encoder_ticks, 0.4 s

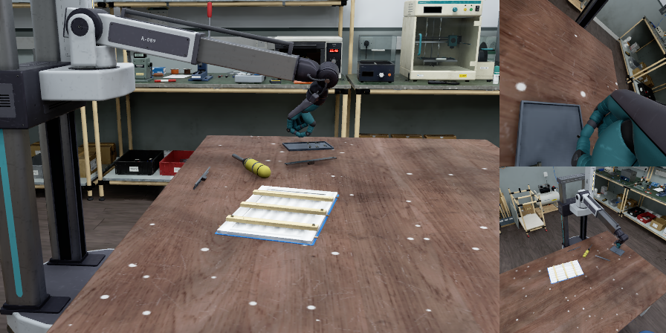R joints 1 79 285 18 -104 -157, 725 28 784, 15 4 -99, -89 44 -12, 0, tips 18 43 103, 20 54 102, 7 33 72, -8 29 66, -17 31 58. Torso joints 645. Base. Camera 702 -1751 1165, -8 96 -26, 100 8 0
2063,2945,285,2248,861,266,0,18,43,103,20,54,102,7,33,72,-8,29,66,-17,31,58,645,0,0,2048

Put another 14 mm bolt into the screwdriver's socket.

2076,2957,266,2256,872,325,0,18,45,101,20,51,101,7,33,72,-9,29,64,-16,31,59,645,0,0,2048
